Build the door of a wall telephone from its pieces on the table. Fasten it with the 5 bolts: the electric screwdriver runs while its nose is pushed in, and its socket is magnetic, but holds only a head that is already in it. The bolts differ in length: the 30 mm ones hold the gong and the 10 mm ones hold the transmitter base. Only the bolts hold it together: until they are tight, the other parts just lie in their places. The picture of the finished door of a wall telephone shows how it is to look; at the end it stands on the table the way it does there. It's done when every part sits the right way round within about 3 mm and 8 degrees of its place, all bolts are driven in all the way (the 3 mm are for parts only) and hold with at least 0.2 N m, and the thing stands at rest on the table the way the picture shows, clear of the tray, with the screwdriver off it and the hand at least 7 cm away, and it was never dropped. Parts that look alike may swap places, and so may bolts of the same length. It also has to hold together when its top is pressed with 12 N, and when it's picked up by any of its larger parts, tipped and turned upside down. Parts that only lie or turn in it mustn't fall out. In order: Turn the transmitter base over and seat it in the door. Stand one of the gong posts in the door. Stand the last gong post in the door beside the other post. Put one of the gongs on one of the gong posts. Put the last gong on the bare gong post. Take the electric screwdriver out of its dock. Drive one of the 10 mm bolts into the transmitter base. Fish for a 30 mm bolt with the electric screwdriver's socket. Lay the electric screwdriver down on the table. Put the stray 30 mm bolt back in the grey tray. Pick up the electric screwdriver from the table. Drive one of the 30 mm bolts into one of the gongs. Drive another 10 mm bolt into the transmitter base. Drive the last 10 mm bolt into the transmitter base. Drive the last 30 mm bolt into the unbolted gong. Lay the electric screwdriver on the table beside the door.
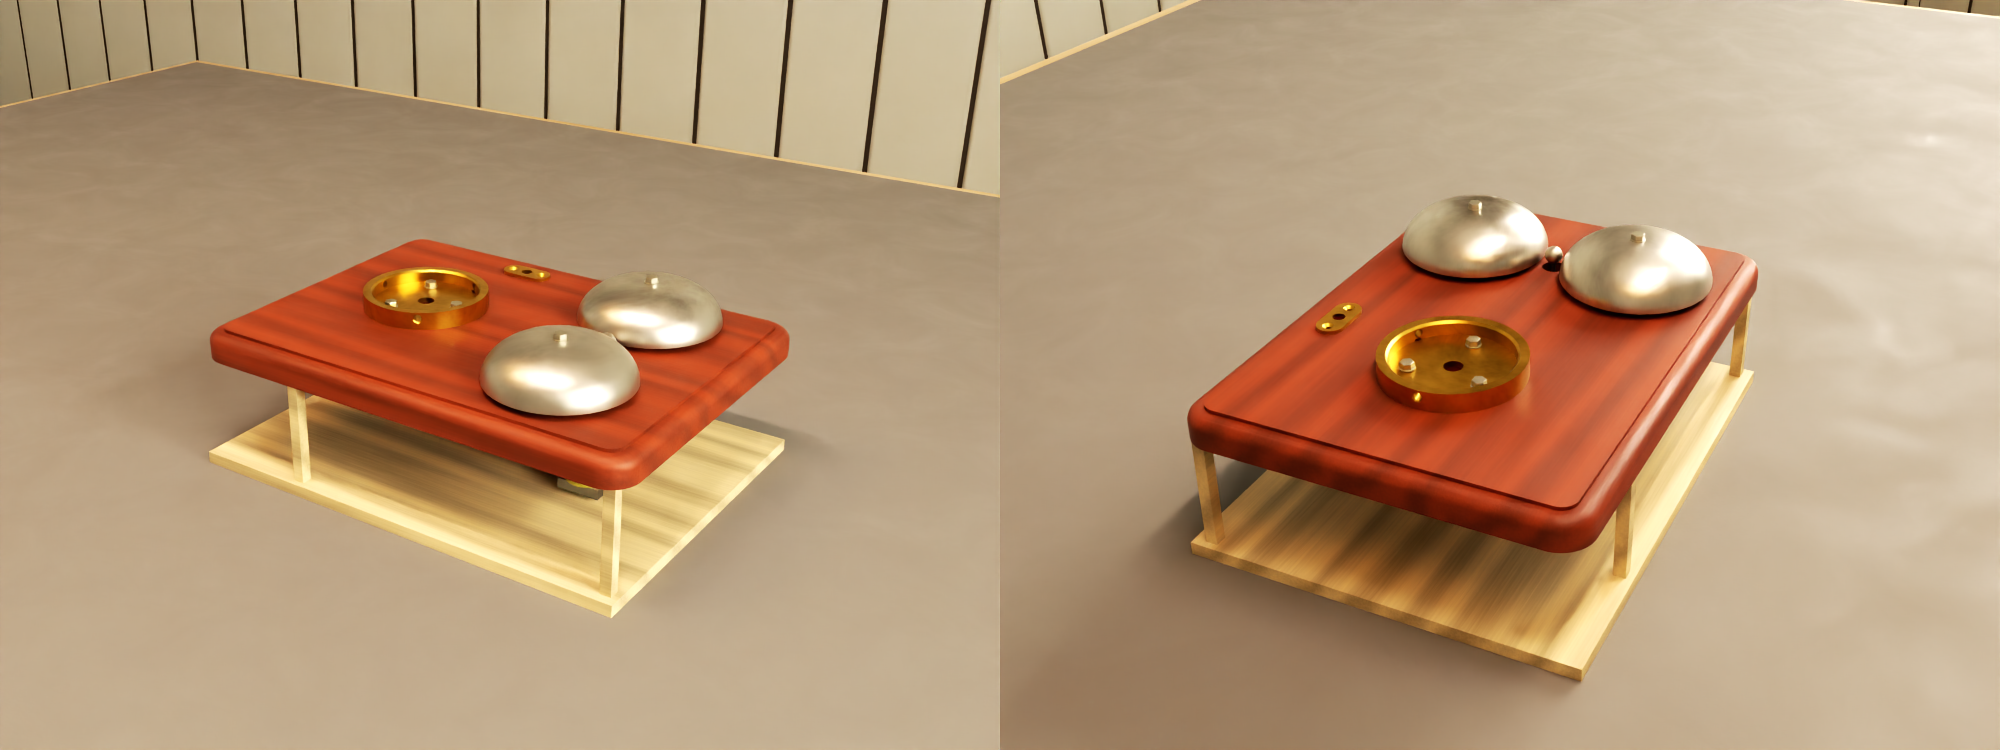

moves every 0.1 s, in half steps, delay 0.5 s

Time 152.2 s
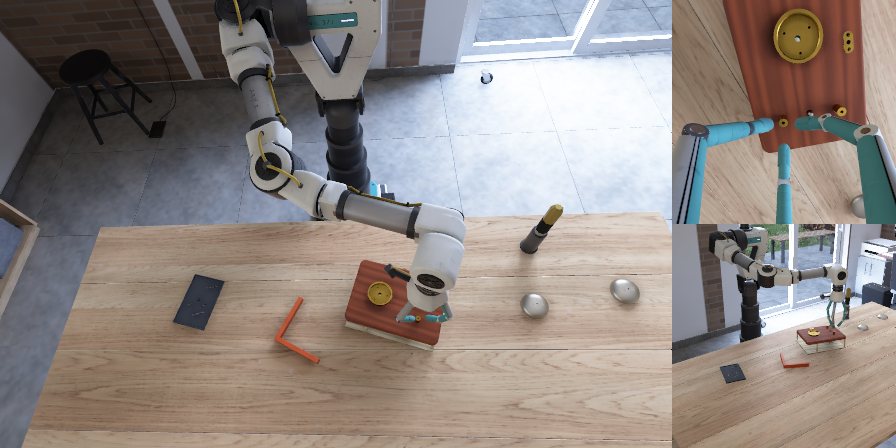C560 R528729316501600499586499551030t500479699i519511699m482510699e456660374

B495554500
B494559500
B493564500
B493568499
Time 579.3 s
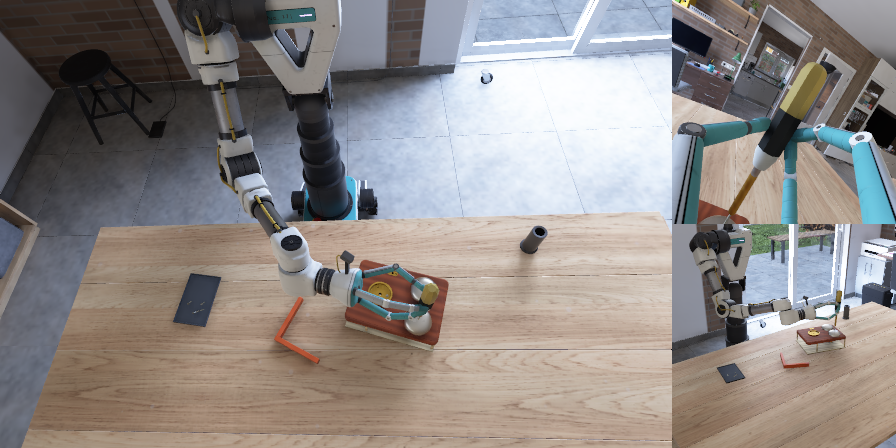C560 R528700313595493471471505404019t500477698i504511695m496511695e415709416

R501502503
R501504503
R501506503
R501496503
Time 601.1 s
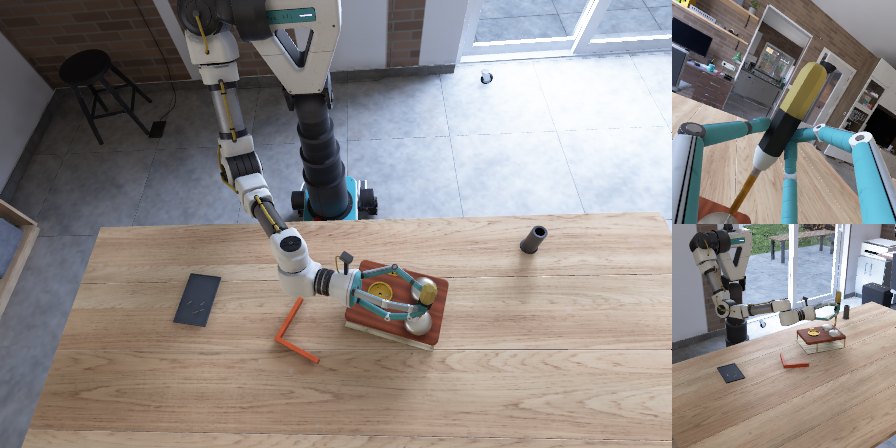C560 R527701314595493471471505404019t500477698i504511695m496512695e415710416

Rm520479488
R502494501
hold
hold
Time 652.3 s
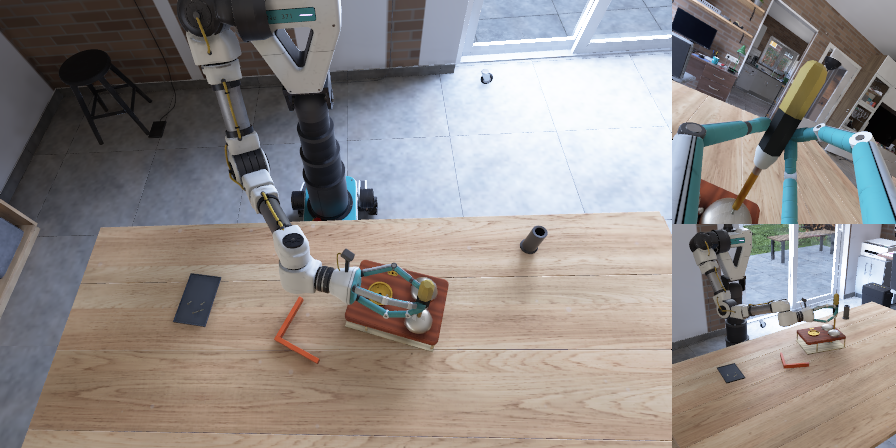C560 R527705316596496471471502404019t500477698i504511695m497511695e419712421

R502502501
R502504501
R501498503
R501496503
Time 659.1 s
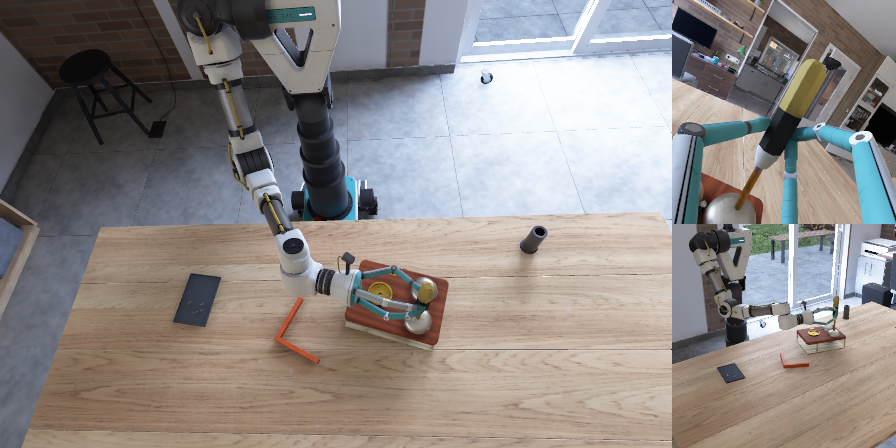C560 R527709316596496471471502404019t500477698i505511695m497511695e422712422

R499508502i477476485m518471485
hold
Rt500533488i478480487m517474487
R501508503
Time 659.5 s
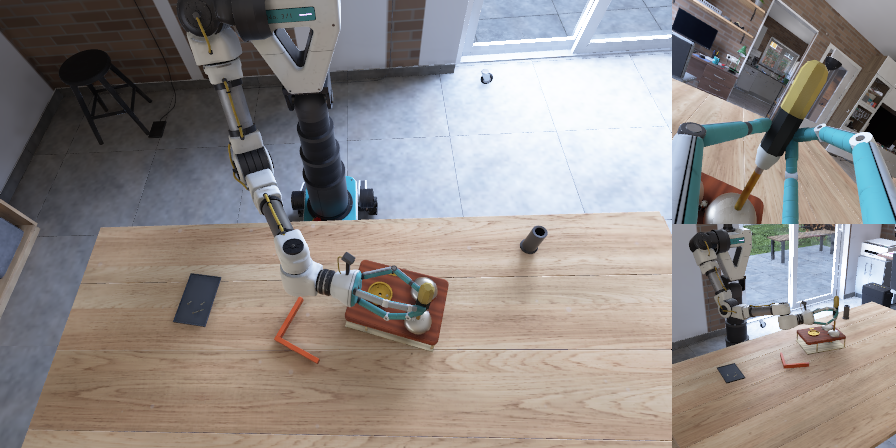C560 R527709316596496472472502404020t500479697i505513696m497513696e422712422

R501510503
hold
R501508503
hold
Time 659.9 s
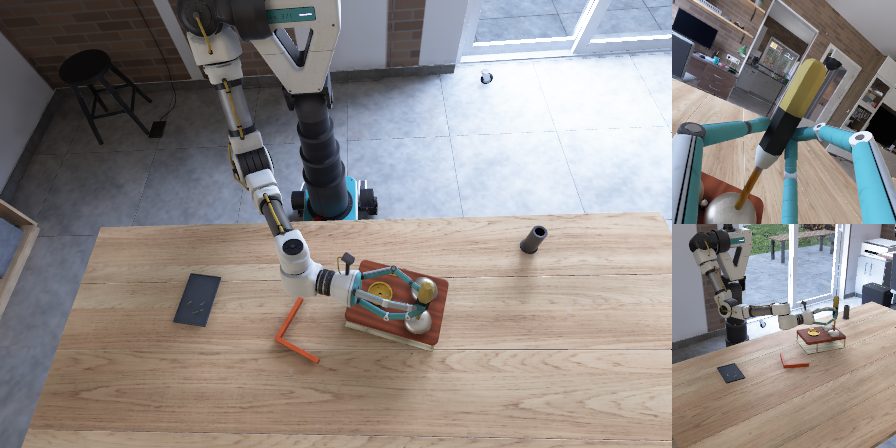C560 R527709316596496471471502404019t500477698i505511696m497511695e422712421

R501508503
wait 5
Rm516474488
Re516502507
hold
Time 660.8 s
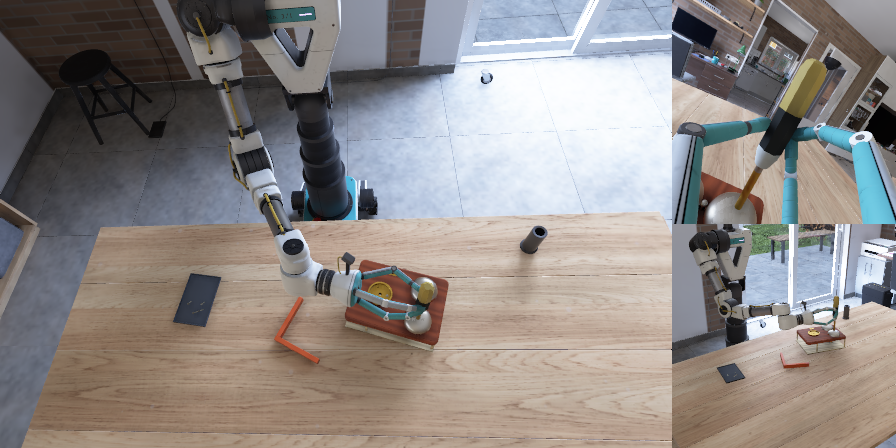C560 R527709316596496471471502404019t500477698i505511696m497512695e422712422

hold
hold
hold
R501504503
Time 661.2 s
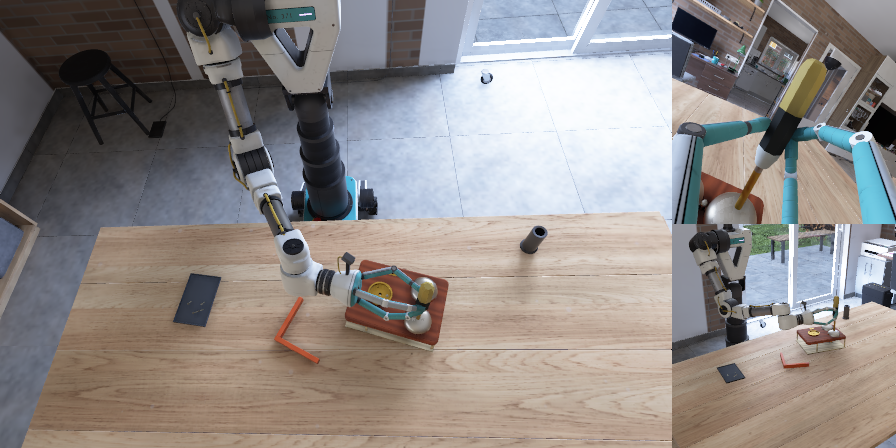C560 R527709316596496471471502404019t500477698i505511696m497512695e422712422

R501500503
R501494503
R499486502
R499478502
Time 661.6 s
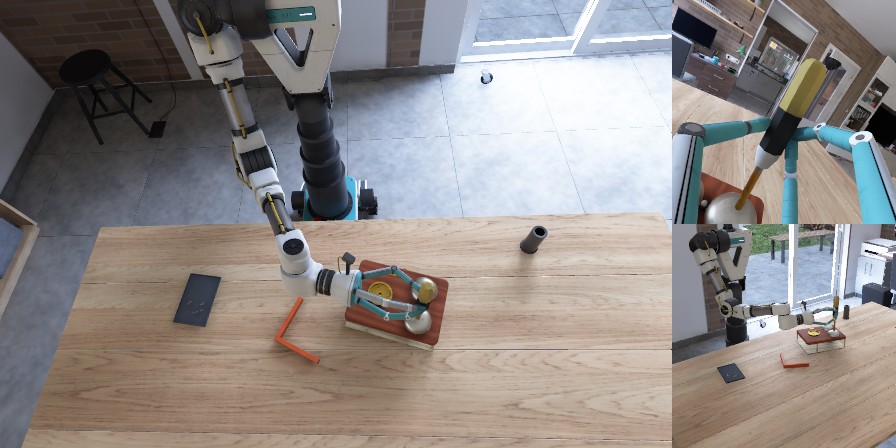C560 R527709316596496471471502404019t500477698i505511696m497512695e424713423

R501474503m517474487
R503472503
R503478503
Ri481480488
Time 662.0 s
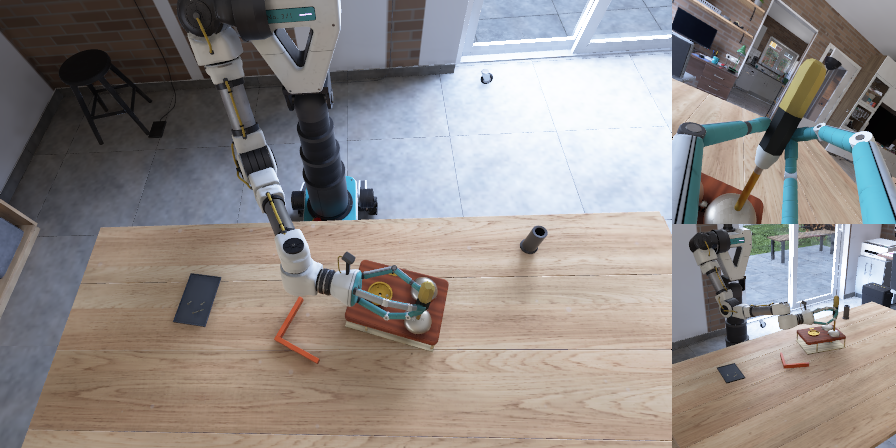C560 R527709316596496471471502404019t500477698i505511696m497512695e424713423

Rm520475487
R501496503i482480488
hold
Ri482479488
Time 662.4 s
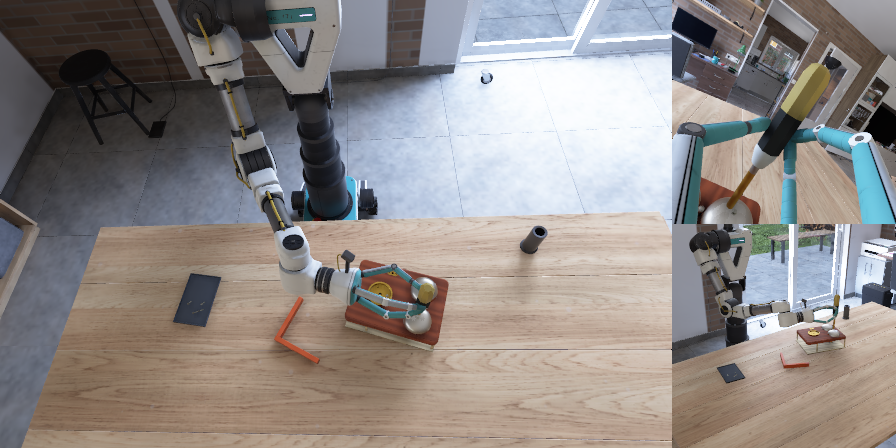C560 R527706316596496471471502404019t500477698i503512695m495511695e424713423

hold
hold
hold
Rm520476487
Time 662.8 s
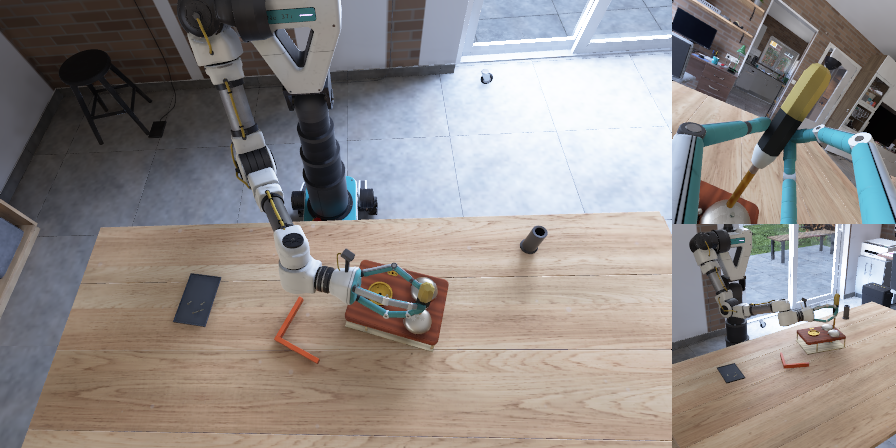C560 R527705316596496471471502404019t500477698i503512695m495511695e424713422

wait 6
Ri482478488
hold
Ri483478488m521476486
hold
hold
hold
hold
Rm521477487
hold
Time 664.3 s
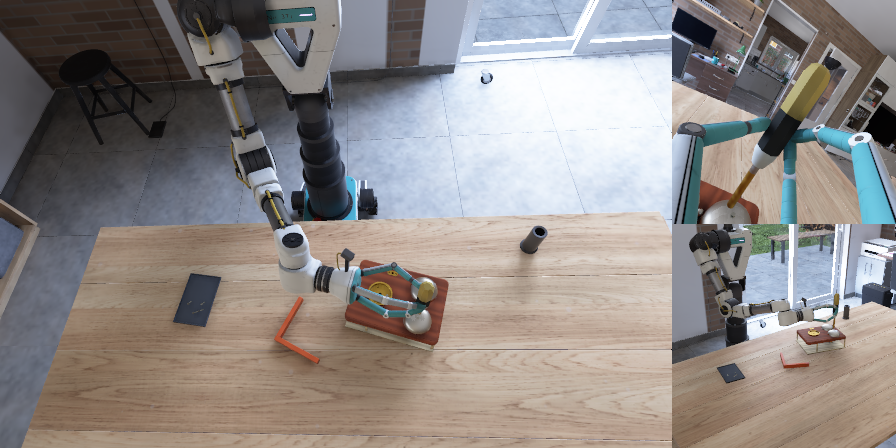C560 R527705316596496471471502404019t500477698i503512695m495511695e423713423

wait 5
Ri483477488
hold
hold
Rm521477486
hold
Rt499533488i483477489
Rt499533488
Rt499533488
Rt499533488
Rt499533488
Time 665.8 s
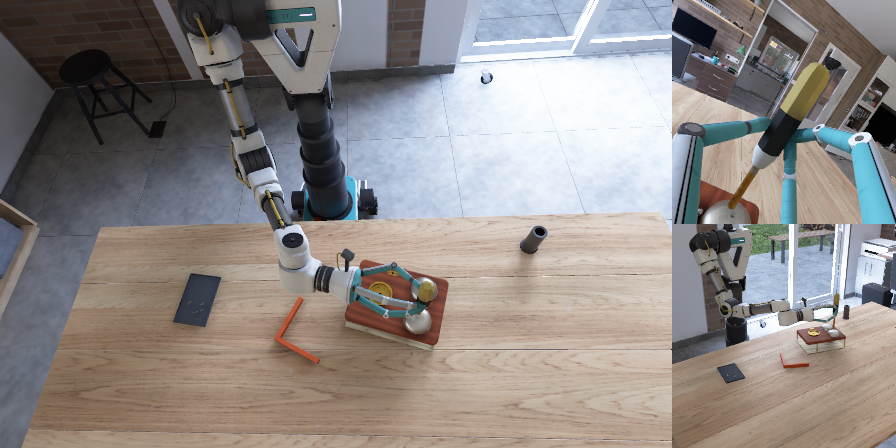C560 R527705316596496471471502404019t500477698i503511695m495511695e423713423

Rt499533488
Rt499533488m521478487
Rt499533488
Rt499533488
Rt499533488
Rt499533488
Rt499533488i484476488
Rt499533488
Rt499533488
Rt499533488m522478486
Rt499533488
Rt499533488
Rt499533488
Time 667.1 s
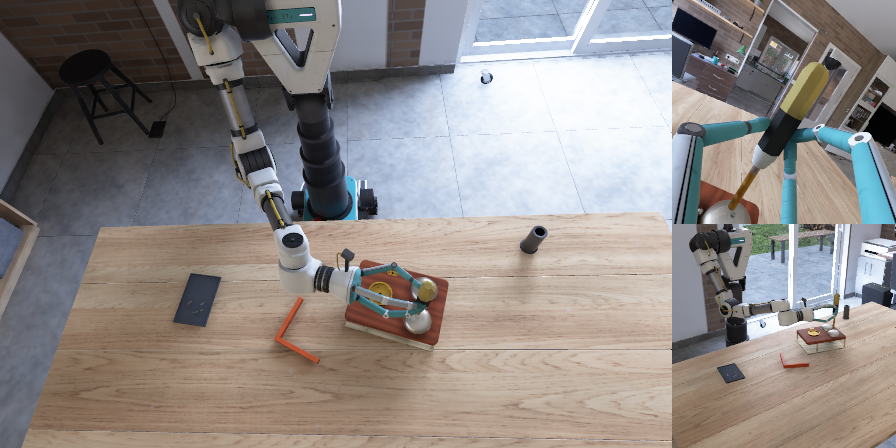C560 R527705316596496471471502404019t500477698i503511695m496511695e423713423

Ri479479487m521479488
hold
hold
Ri480478487m521479487
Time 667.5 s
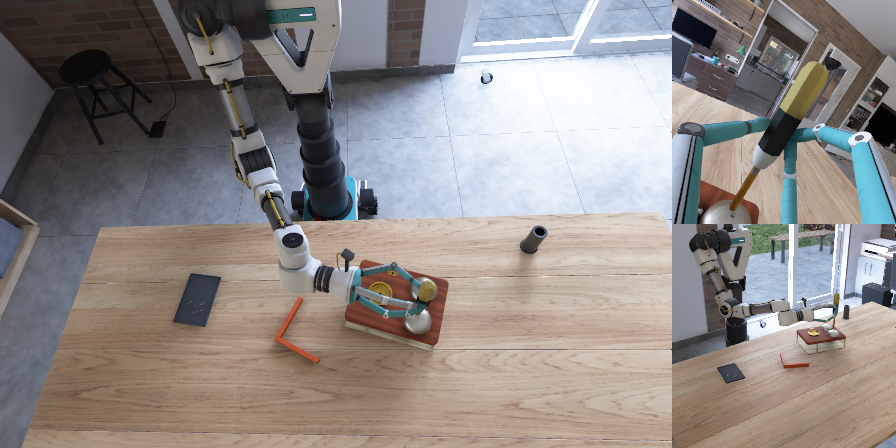C560 R527705316596496471471502404019t500477698i504511695m496511695e423713423

hold
hold
Rm522479487
hold
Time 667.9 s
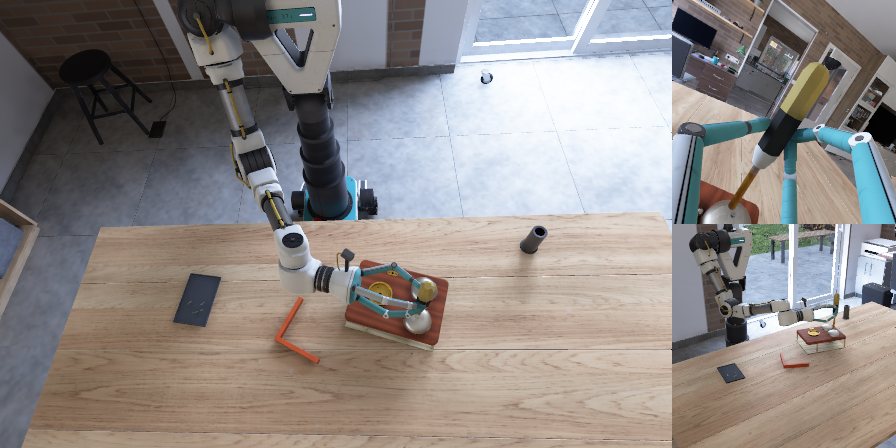C560 R527705316596496471471502404019t500477698i503512695m496511695e423713423

hold
hold
hold
hold
hold
hold
hold
hold
hold
hold
hold
hold
hold
hold
Ri481478487
hold
hold
hold
hold
hold
hold
hold
hold
Ri481477487
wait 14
Rm522479486
hold
hold
hold
hold
hold
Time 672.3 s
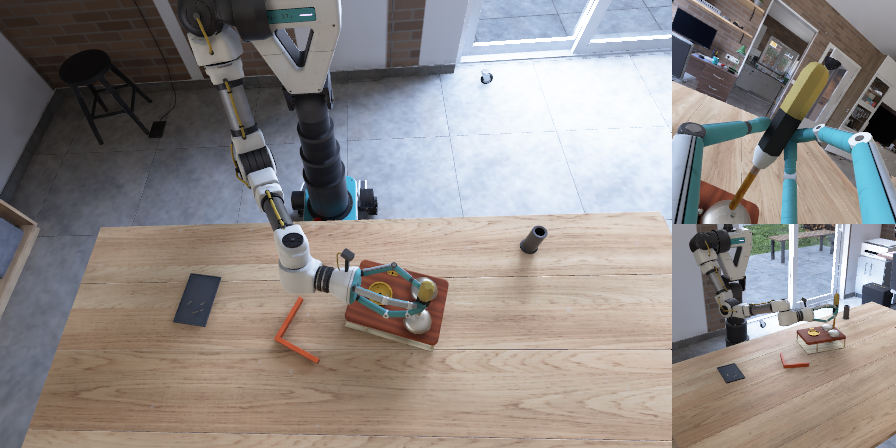C560 R527705316596496471471502404019t500477698i503512695m496511695e423713423

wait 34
Ri481476487
hold
hold
hold
hold
hold
hold
hold
hold
hold
hold
hold
hold
hold
R501490503
R503482503
R503472503
R503462503
R502458501
R502454501
R502458501
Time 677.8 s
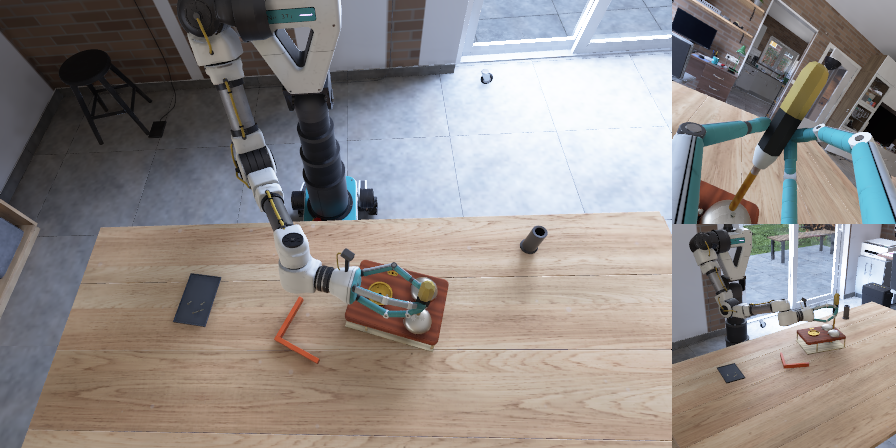C560 R527705316596496471471502404019t500477698i503511695m496511695e423713423

R503462503
R501472503
hold
hold
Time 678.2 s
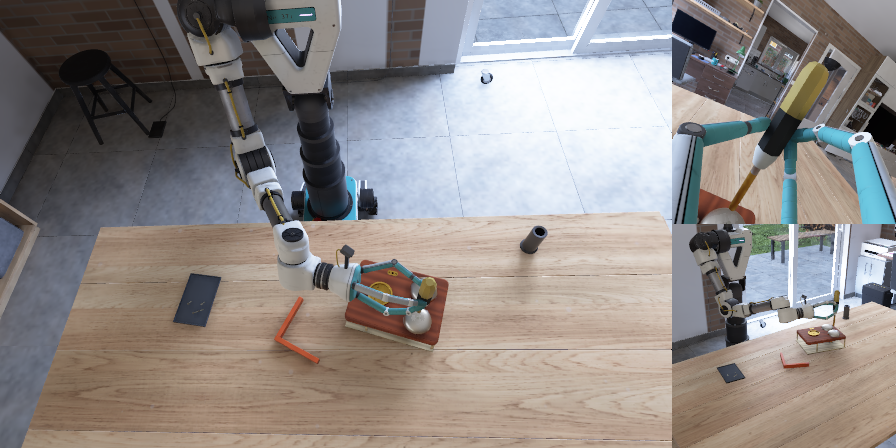C560 R527700316596496471471502404019t500477698i503511695m496511695e423712422

hold
hold
hold
B500501500
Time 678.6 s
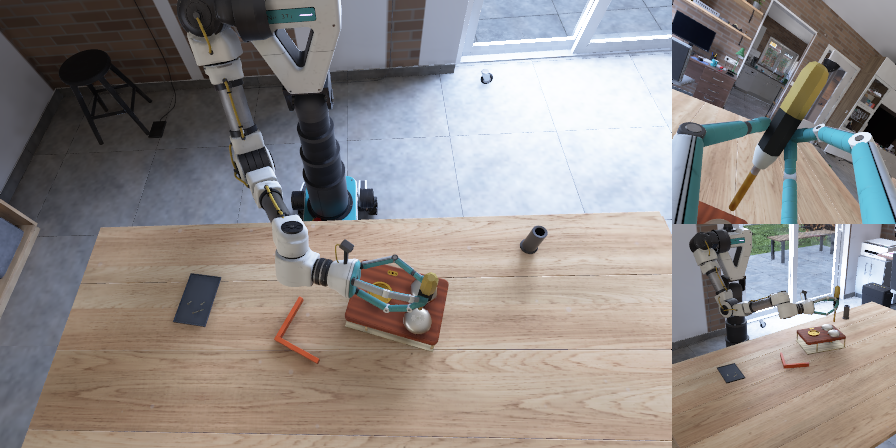C560 R527694316596496471471502404019t500477698i503511695m496511695e423712421

B496510500
B490524500
B484539500
Ri482476487 B482549500
B481551500
B483543500
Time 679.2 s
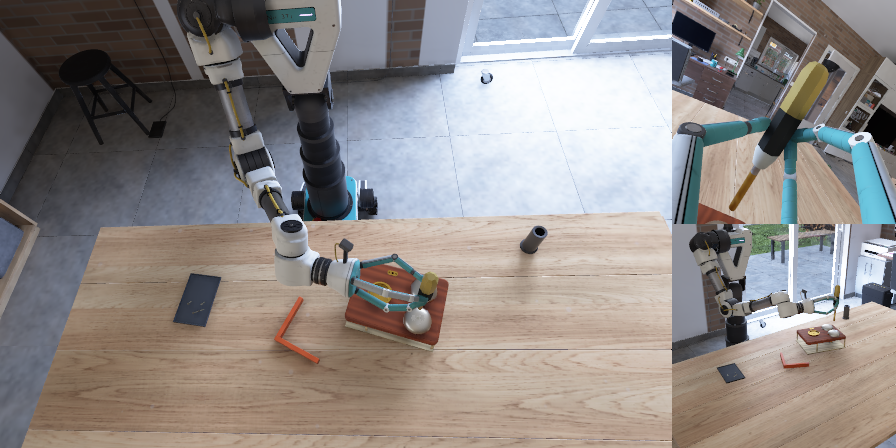C560 R527693316596496471471502404019t500477698i503511695m496511695e423712421

B487528500
B494510500
hold
Ri480479487m521479488
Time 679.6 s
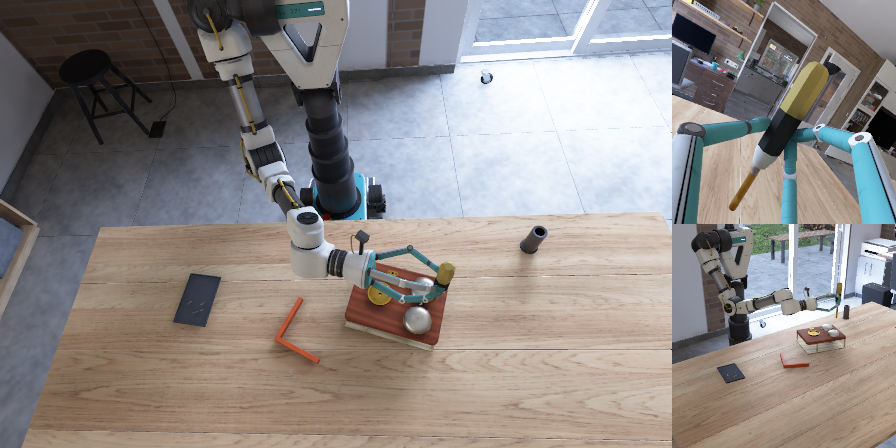C560 R540693322596496471471502404019t500477698i503511695m496511695e438711426

hold
hold
Rm521479487
hold
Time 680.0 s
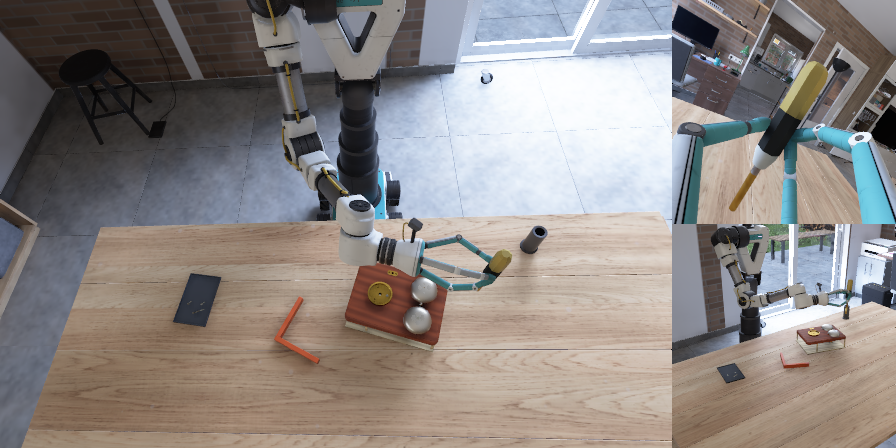C560 R562695327596498471471502404019t500477698i503511695m496511695e450712432

hold
hold
Ri480478487
hold
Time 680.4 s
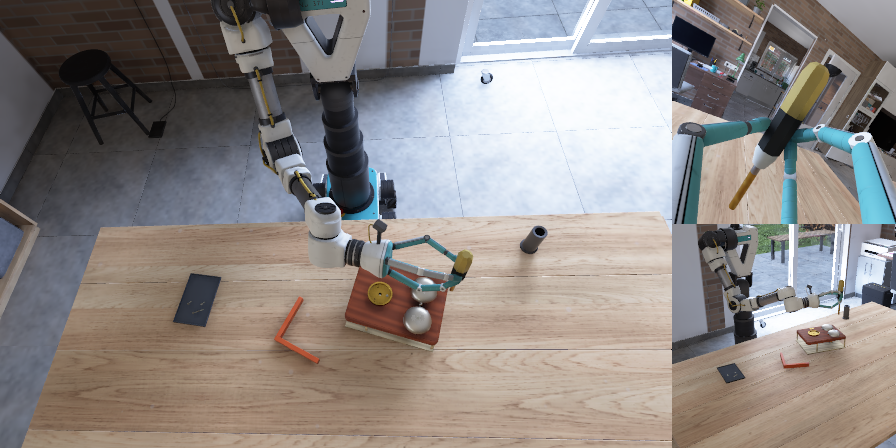C560 R546692326596494471471503404019t500477698i503512695m496511695e449712431

hold
hold
R534504502 B500500500
hold
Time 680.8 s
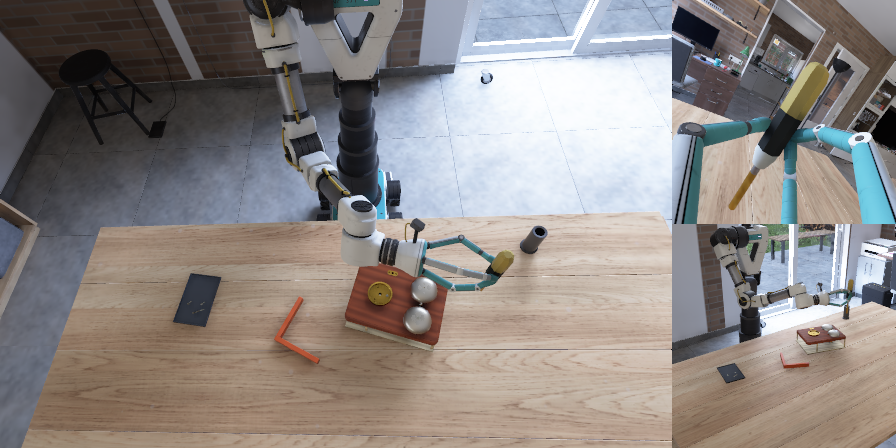C560 R563695327596499471471502404019t500477698i503512695m496511695e452712431

hold
R476494500m522479487
hold
hold
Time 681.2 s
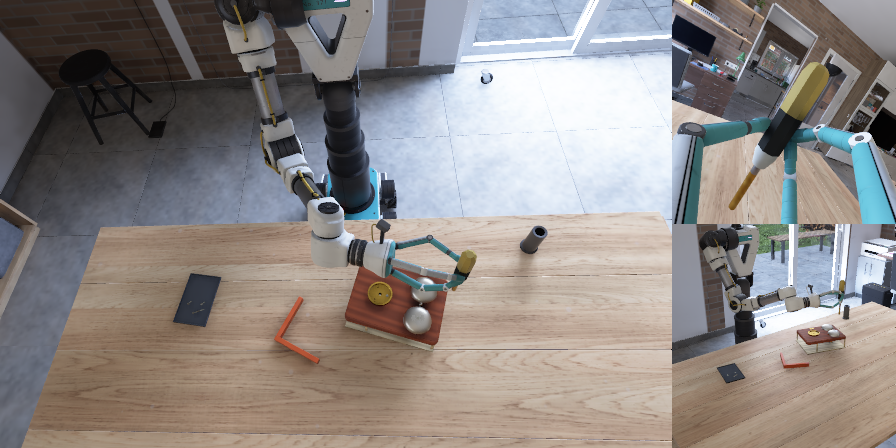C560 R547693326596495471471503404019t500477698i503512695m496511695e449712431

hold
hold
hold
hold
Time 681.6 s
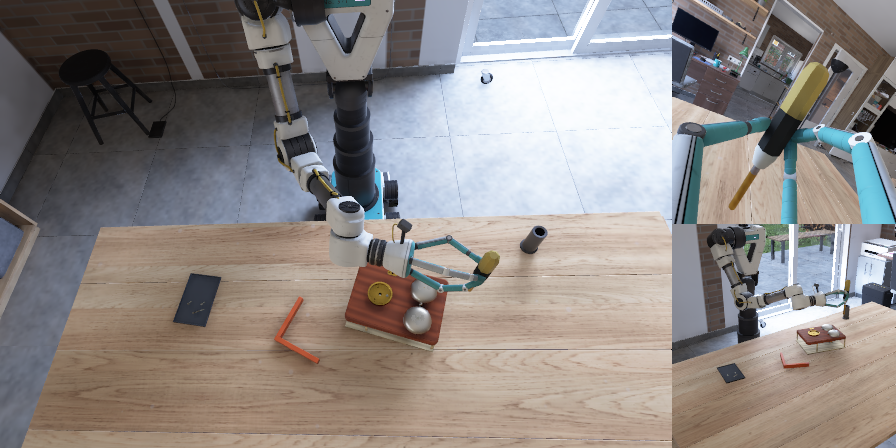C560 R557695326596498471471502404019t500477698i503512695m496511695e449712431

hold
hold
hold
hold
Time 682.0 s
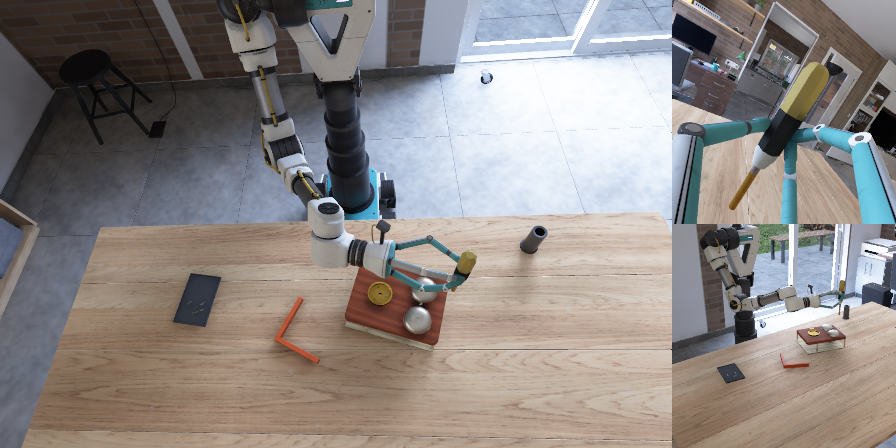C560 R547693326596495471471503404019t500477698i503512695m496511695e447712431

hold
hold
hold
hold
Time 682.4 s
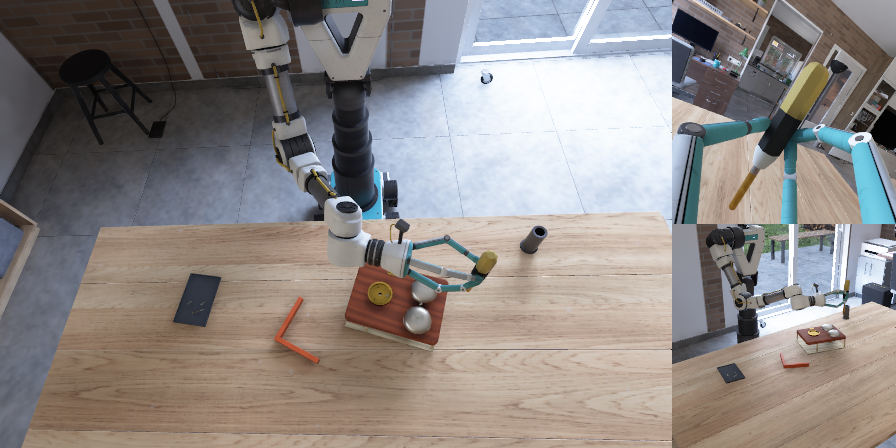C560 R556694326596497471471502404019t500477698i503512695m496511695e449712431

hold
hold
hold
Ri481478487
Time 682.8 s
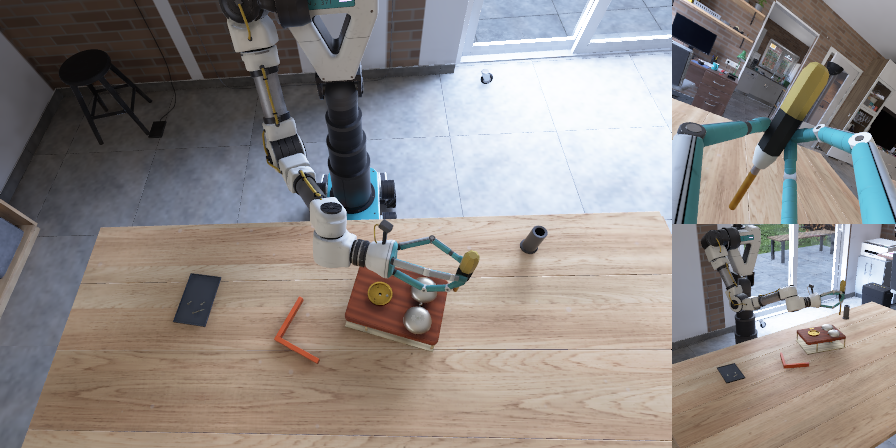C560 R548693326596496471471502404019t500477698i503512695m496511695e447712431

hold
hold
hold
hold
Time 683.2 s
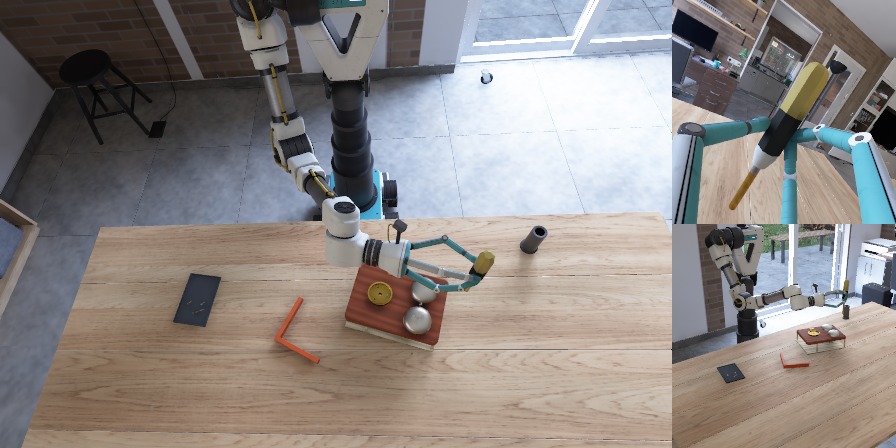C560 R555694326596497471471502404019t500477698i503512695m496511695e449712431

hold
hold
hold
hold
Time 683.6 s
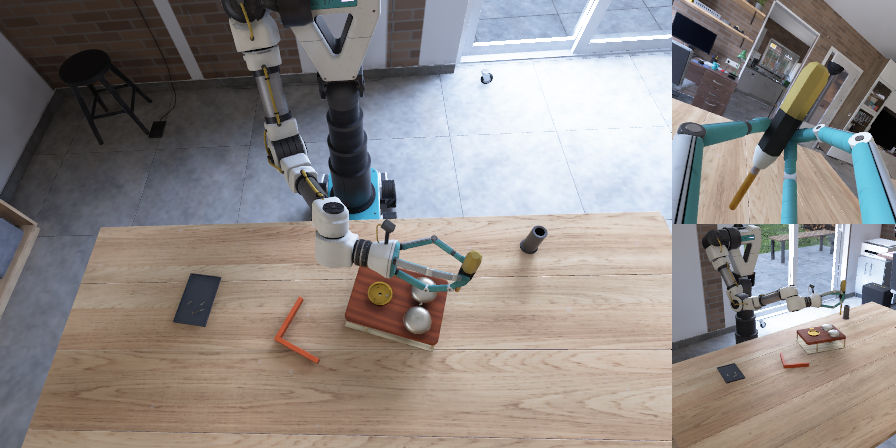C560 R549693326596496471471502404019t500477698i503512695m496511695e447712431

hold
hold
hold
hold
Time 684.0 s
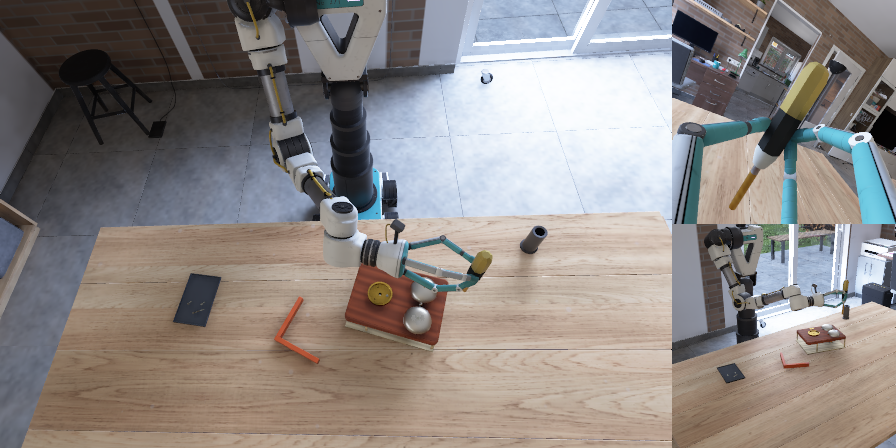C560 R554694326596497471471502404019t500477698i503512695m496511695e449712431

hold
hold
R495496502500502500500
R479500502503502499500
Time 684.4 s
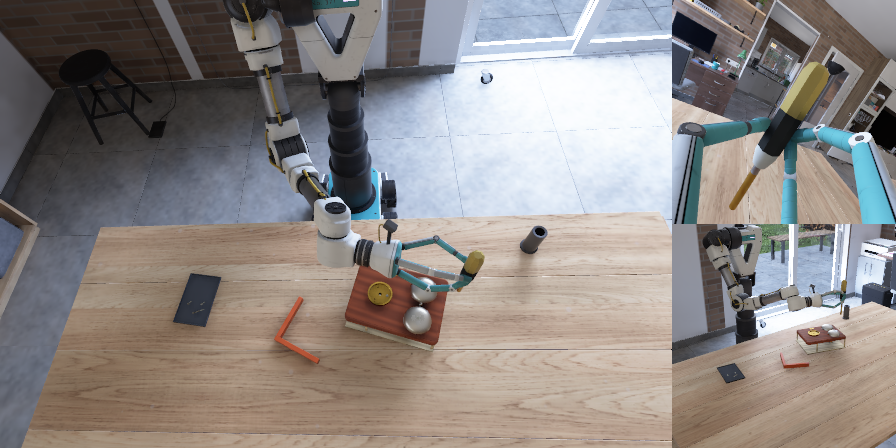C560 R550693326596496471471502404019t500477698i503512695m496511695e447712431

R462504500506504501500i481477487
R445510501512506503500
R426518499517508506500
R410524499521510507500
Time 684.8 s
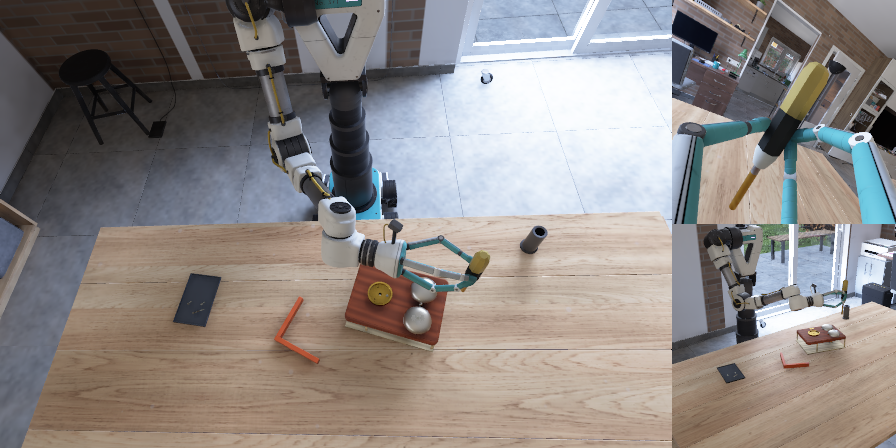C560 R553694326596497471471502404019t500477698i503512695m496511695e448712431

R398528497525512507500
R383530497530514507500
R372528496530516507500
R367528498530516507500
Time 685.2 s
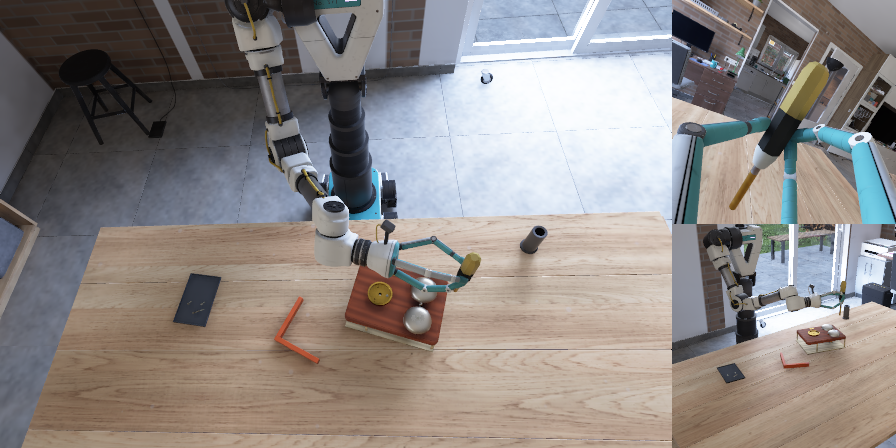C560 R547695326595498469469505405019t500477698i503512695m496511695e445713433

R363530497530516507500
R365530498531518505500
R366532496531518505500
R370532496528520506500m523479486e444500525
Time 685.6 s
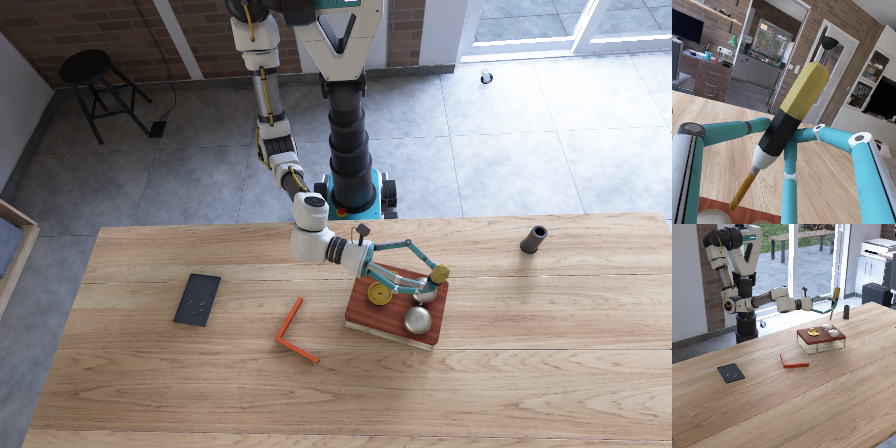C560 R531700325593506463463516409019t500477698i503512695m496511695e436716437

R373532495528520506500
R373532495528520506500
R368530495529522504500
R368532495529522504500
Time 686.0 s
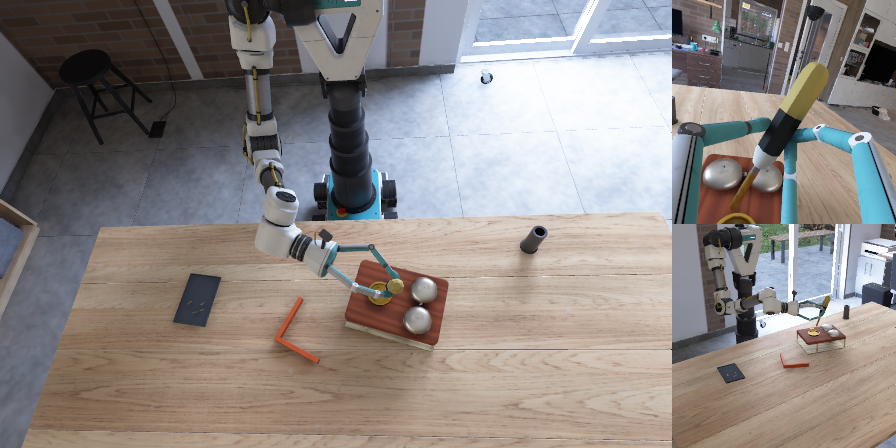C560 R508706324589516457454530417019t500477698i503512695m496511695e424718442

R368530495527522504500
R369530493527524504500
R368532495525524503500
R368532495525526503500i480479486m521479487
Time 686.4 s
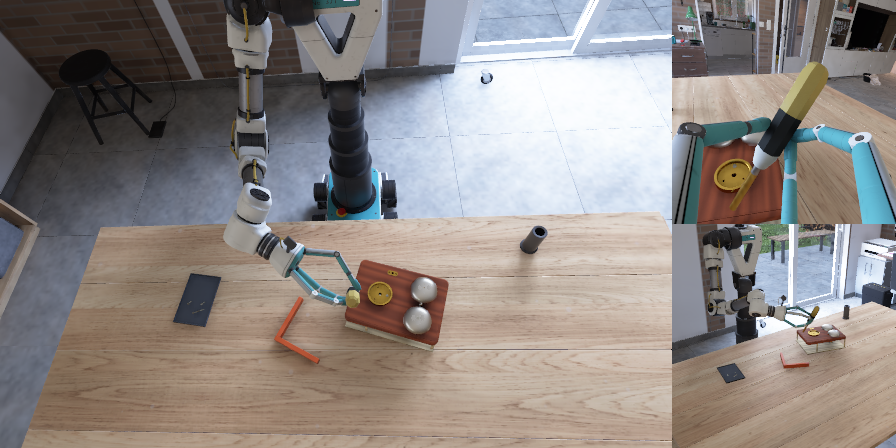C560 R486712322583527450444541428019t500477698i503512695m496512695e415717447

R368532495525526503500
R368530495525526503500i480478487
R371528494523526502500
R368528495523528502500
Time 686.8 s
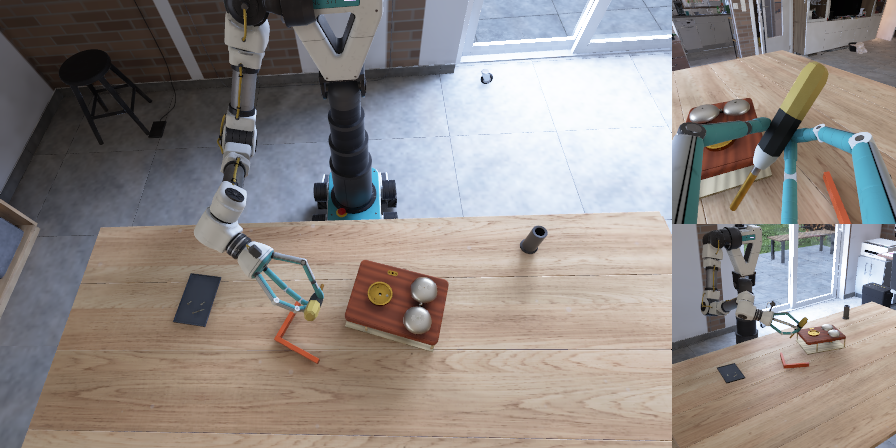C560 R464718321576536446435550443019t500477698i503512695m496512695e407716450

R370530496523528502500e470486499
R371530494522528501500
R372530492521528503500
R371530494521530503500
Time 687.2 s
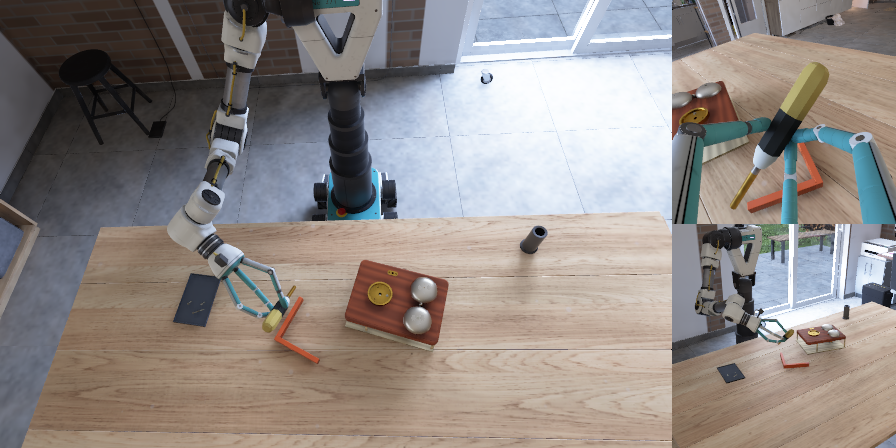C560 R442725320567545441427557461019t500477698i503512695m496512695e399714452

R371530494519530502500
R370530496520532500500
R369530493517532501500
R369530493517532501500
